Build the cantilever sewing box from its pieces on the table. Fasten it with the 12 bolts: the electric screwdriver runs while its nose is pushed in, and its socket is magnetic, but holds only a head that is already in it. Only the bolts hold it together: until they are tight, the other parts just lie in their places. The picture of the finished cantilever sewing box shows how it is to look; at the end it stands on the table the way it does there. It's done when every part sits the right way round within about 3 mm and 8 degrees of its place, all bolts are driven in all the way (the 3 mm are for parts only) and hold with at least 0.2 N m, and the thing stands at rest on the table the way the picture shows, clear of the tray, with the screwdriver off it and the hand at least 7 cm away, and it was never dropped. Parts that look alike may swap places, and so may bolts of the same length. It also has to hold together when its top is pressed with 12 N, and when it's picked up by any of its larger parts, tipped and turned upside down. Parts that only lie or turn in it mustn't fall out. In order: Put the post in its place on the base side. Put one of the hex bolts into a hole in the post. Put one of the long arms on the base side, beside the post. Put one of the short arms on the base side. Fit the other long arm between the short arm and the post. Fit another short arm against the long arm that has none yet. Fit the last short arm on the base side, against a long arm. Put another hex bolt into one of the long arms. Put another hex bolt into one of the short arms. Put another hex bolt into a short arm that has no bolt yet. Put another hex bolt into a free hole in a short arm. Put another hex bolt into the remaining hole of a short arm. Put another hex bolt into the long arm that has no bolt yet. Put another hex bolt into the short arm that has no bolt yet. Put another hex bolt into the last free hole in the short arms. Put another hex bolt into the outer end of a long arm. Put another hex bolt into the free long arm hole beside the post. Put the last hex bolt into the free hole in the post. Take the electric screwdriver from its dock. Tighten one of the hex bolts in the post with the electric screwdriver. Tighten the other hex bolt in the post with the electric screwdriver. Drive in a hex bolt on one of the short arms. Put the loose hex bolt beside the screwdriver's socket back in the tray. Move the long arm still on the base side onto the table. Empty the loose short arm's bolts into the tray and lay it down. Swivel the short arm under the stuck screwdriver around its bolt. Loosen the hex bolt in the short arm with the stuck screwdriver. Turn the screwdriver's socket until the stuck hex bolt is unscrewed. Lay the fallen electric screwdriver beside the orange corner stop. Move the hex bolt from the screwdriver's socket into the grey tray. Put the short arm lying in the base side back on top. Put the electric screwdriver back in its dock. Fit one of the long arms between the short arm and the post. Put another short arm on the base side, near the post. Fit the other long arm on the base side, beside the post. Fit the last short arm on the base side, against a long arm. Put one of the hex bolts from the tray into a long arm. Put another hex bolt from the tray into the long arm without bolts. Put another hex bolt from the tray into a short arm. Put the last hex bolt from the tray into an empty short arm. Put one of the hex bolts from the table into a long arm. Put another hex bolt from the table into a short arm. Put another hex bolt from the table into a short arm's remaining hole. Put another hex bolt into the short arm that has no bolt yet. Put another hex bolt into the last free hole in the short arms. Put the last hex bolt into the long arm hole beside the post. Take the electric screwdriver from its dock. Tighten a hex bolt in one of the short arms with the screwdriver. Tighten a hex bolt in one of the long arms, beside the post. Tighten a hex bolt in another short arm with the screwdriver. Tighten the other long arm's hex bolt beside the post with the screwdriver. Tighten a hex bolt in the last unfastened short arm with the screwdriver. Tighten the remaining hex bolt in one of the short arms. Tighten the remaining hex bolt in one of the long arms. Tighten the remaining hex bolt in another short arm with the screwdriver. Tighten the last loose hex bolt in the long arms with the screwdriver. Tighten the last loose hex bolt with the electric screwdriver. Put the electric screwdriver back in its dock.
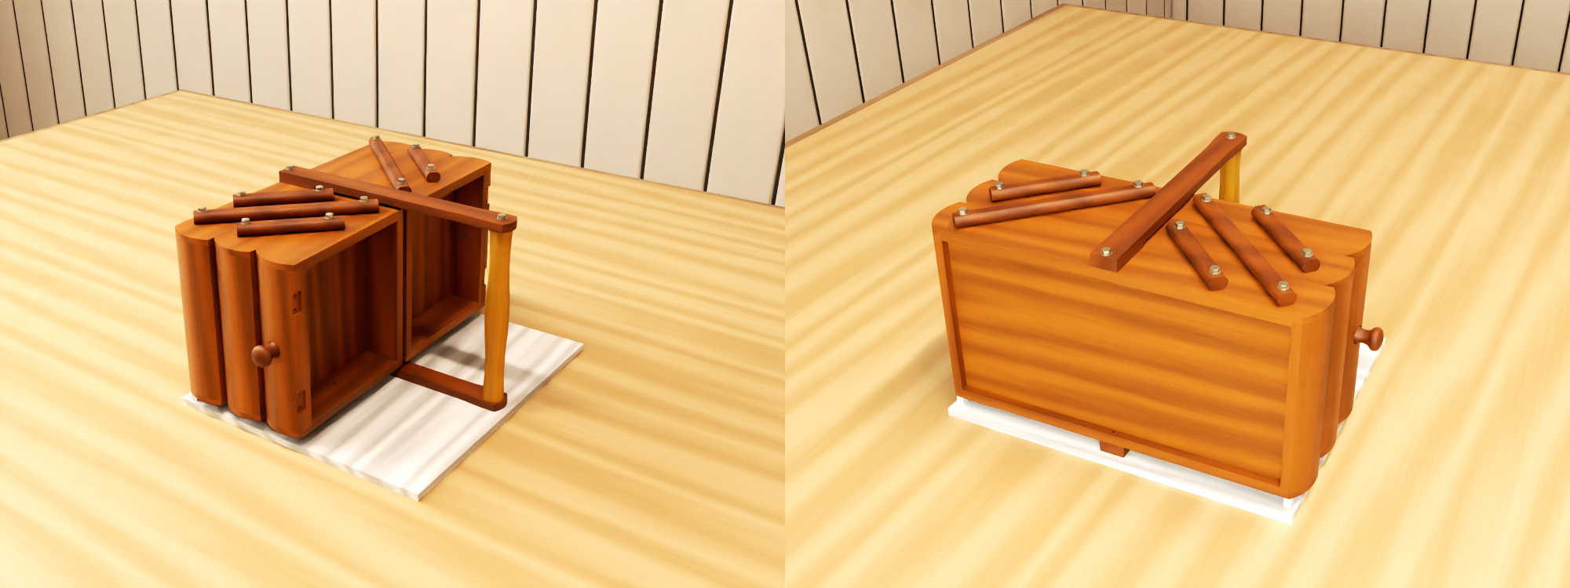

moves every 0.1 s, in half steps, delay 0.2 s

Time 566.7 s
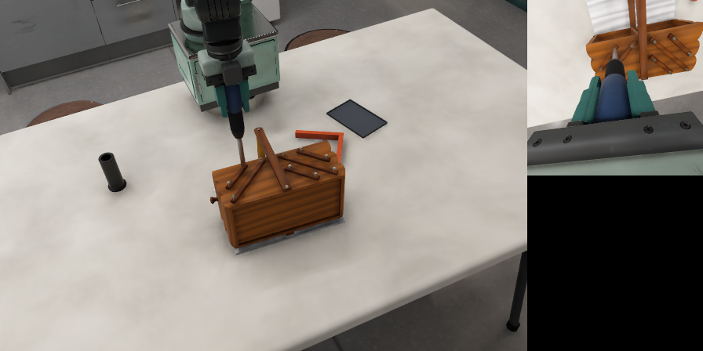C544 R473651452501600498595500531034e461555525

R500506500
hold
hold
hold
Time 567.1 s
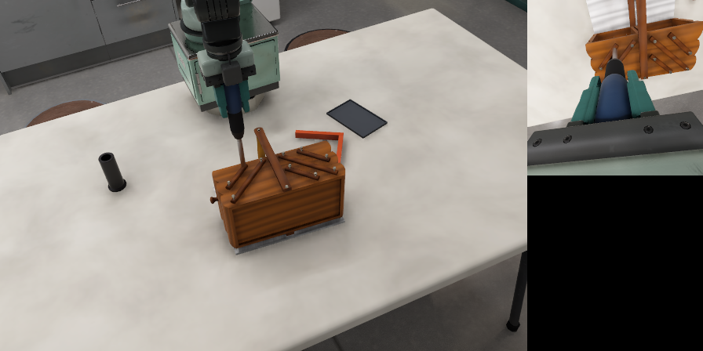C544 R473651452501600498595499531034e461555525

hold
R500508500
hold
hold
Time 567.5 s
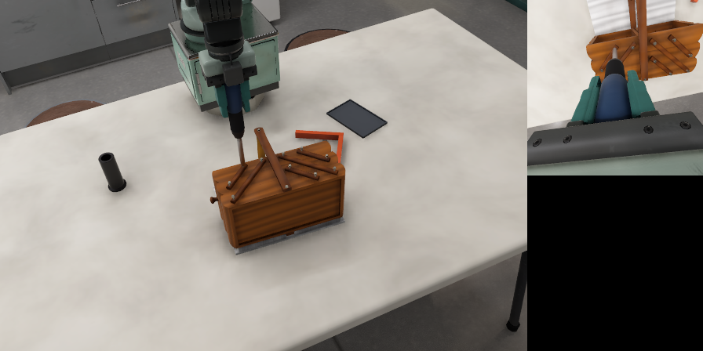C544 R474651453502600499595499531034e460555525

hold
R497508500
R497508503
hold
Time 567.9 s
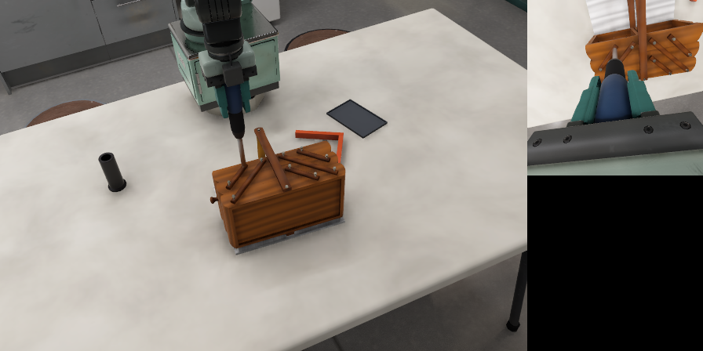C544 R473652452502600498595499531034e460555525

hold
hold
hold
hold
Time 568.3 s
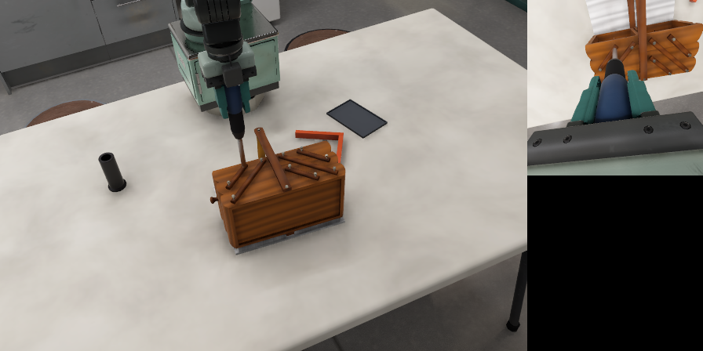C544 R473652452502600498595499531034e460555525

R499508499
R497508500
hold
hold
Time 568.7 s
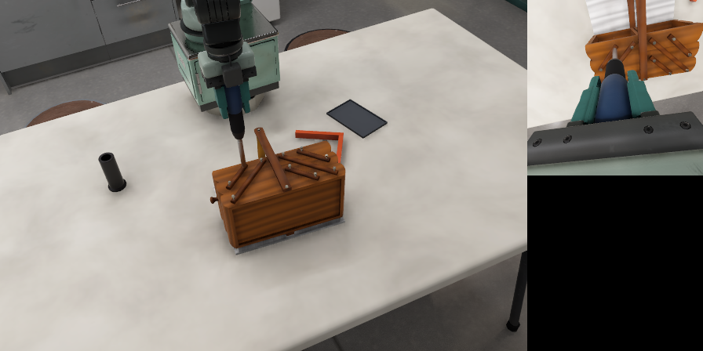C544 R473652452501600498595499531034e461555525

hold
hold
R500508503
hold
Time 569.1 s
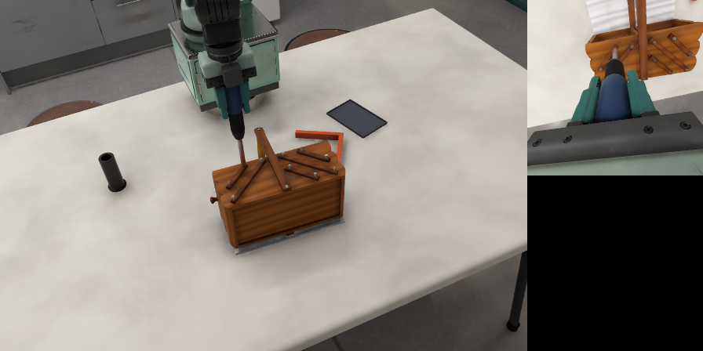C544 R473652452501600498595500531034e461555525

hold
hold
R500508503
hold
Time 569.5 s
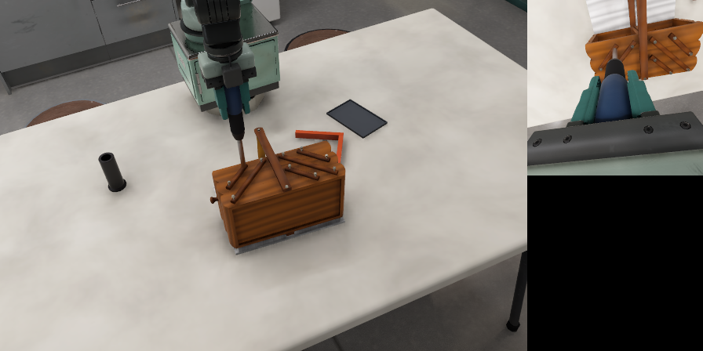C544 R473652453500600498595500531034e461556525

hold
hold
hold
hold
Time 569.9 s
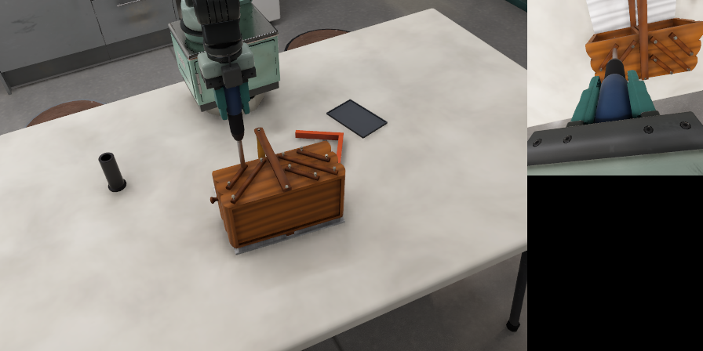C544 R473652453500600498595501531034e461556525

hold
hold
R501508501
hold
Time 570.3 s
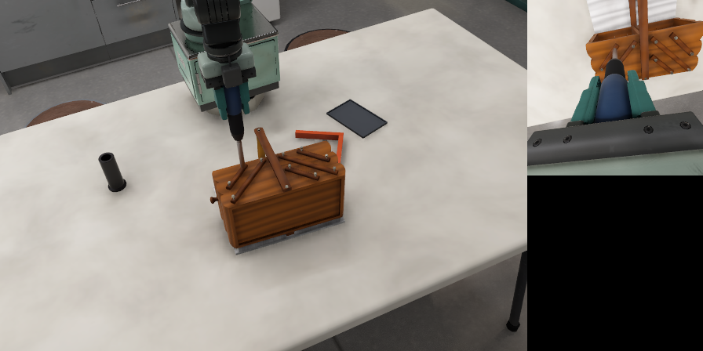C544 R473652453500600498595501531034e461556525

hold
R500506503
hold
hold
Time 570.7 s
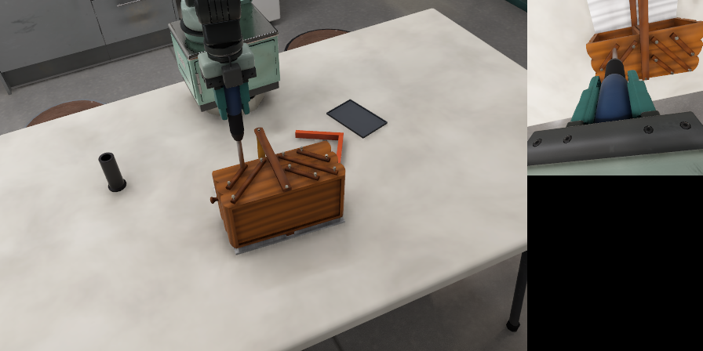C544 R474652453499600498595501531034e461556524

hold
hold
hold
hold
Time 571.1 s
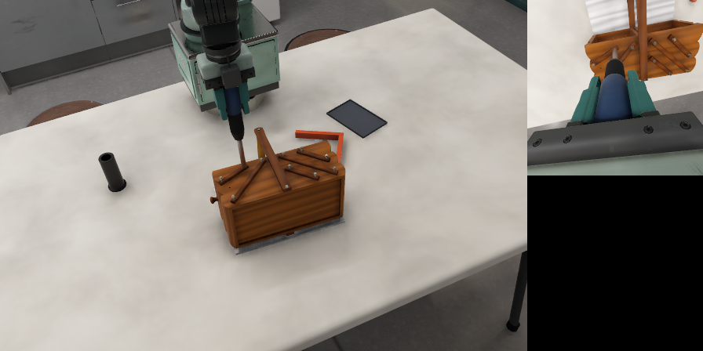C544 R473653453503600500595497532034e460556524

hold
hold
hold
hold
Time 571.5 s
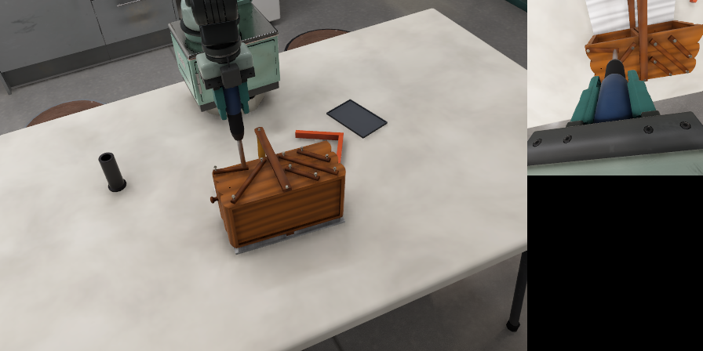C544 R473653453503600499595498531035e460556525

hold
hold
hold
R507506502
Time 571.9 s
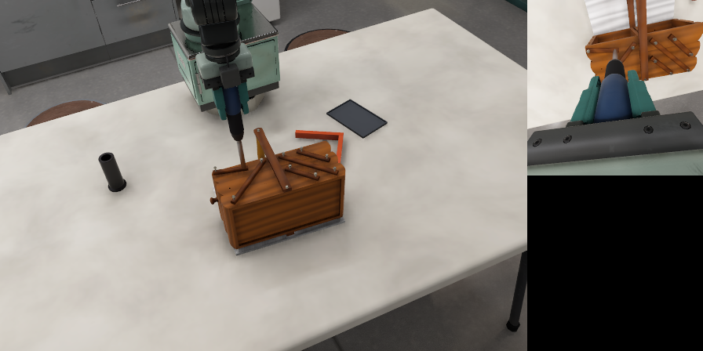C544 R473653453503600499595498531035e460556525

R511508503500500508500
R514508506
R513508505500500508500
R513510505
